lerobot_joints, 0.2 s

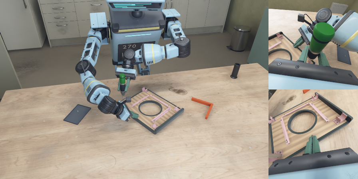R joints 97 23 -68 49 114 -79 93, 625 -106 35, -16 73 -66, 97 22 1, 2. L joints 119 -1 -99 101 -151 75 -90, 522 -161 154, 76 -35 -55, -42 -91 0, 31. Torso joints 356. Base. Camera 1480 -264 876, -79 14 -60, 18 98 -1
{"right_j1.pos": 97.1, "right_j2.pos": 22.6, "right_j3.pos": -67.7, "right_j4.pos": 49.2, "right_j5.pos": 114.2, "right_j6.pos": -78.8, "right_j7.pos": 93.2, "right_grip.pos": 1, "left_j1.pos": 119.2, "left_j2.pos": -1.4, "left_j3.pos": -98.9, "left_j4.pos": 101.3, "left_j5.pos": -150.8, "left_j6.pos": 75.5, "left_j7.pos": -89.6, "left_grip.pos": 28, "t1.pos": 356.1, "forward.pos": 0.0, "left.pos": 0.0, "turn_left.pos": 0.0}

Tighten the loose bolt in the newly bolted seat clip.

{"right_j1.pos": 97.0, "right_j2.pos": 22.3, "right_j3.pos": -68.0, "right_j4.pos": 48.5, "right_j5.pos": 113.9, "right_j6.pos": -78.8, "right_j7.pos": 92.9, "right_grip.pos": 0, "left_j1.pos": 118.8, "left_j2.pos": -1.4, "left_j3.pos": -99.3, "left_j4.pos": 100.9, "left_j5.pos": -151.0, "left_j6.pos": 74.9, "left_j7.pos": -89.7, "left_grip.pos": 0, "t1.pos": 355.7, "forward.pos": -0.1, "left.pos": -0.1, "turn_left.pos": 0.0}
